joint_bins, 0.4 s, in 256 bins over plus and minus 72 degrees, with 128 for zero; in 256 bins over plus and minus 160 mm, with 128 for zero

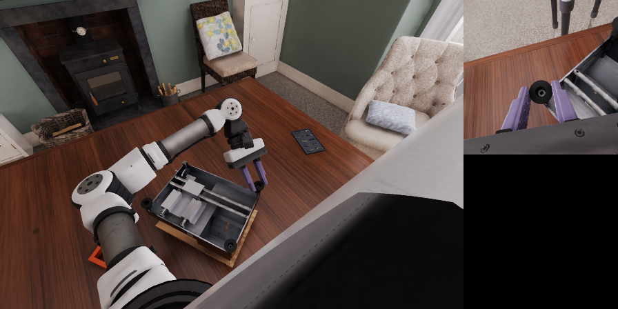R joints -12 75 85 102 59 99 88, 480 -310 170, -71 3 -71, 4 100 0, 31. Torso joints 660. Base. Head -35 48. Camera 235 -45 690, 55 -38 -74, -57 -82 0

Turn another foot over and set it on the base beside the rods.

128 128 128 127 128 128 129 46 128 128 128 128 128 128
